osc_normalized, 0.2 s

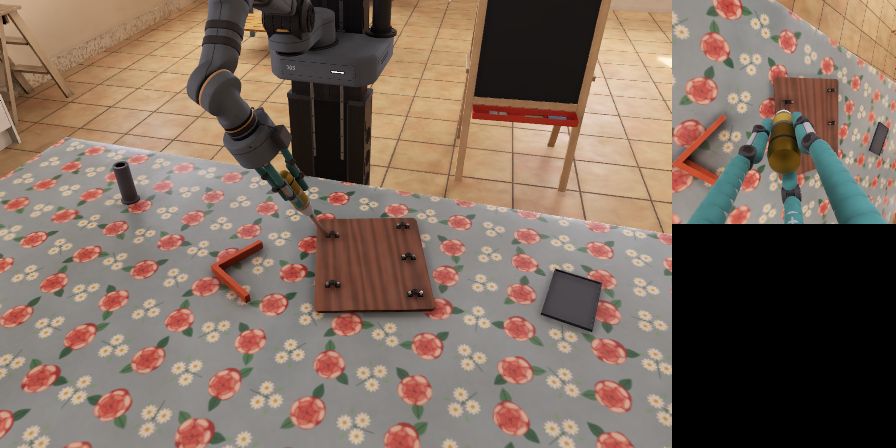R 557 130 157, -33 32 -89, -79 43 44, 36. Base. Camera 1403 490 766, -76 -24 -60, -29 96 -1

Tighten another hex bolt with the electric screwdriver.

[0.010, -0.005, 0.027, 0.009, 0.012, -0.001, 1.00, 0.000, 0.000, 0.000]
